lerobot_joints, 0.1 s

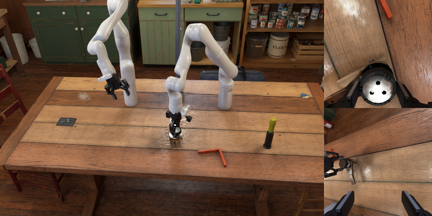R joints -74 2 -55 117 -27 62 24, 375 -299 1039, 18 40 -90, -11 -90 -42, 84. L joints 51 39 23 91 -18 53 -96, 461 22 876, 0 -1 -100, 96 -28 1, 65. Camera 1814 136 2060, -79 -11 -60, -11 99 -4
{"right_j1.pos": -73.7, "right_j2.pos": 2.1, "right_j3.pos": -54.7, "right_j4.pos": 117.4, "right_j5.pos": -27.4, "right_j6.pos": 61.7, "right_j7.pos": 23.8, "right_grip.pos": 99, "left_j1.pos": 51.5, "left_j2.pos": 38.8, "left_j3.pos": 23.1, "left_j4.pos": 91.3, "left_j5.pos": -18.2, "left_j6.pos": 53.4, "left_j7.pos": -95.5, "left_grip.pos": 77}

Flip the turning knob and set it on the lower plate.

{"right_j1.pos": -62.7, "right_j2.pos": 2.1, "right_j3.pos": -51.5, "right_j4.pos": 111.8, "right_j5.pos": -13.9, "right_j6.pos": 64.6, "right_j7.pos": 14.7, "right_grip.pos": 99, "left_j1.pos": 51.4, "left_j2.pos": 38.7, "left_j3.pos": 23.1, "left_j4.pos": 91.3, "left_j5.pos": -18.2, "left_j6.pos": 53.4, "left_j7.pos": -95.4, "left_grip.pos": 65}
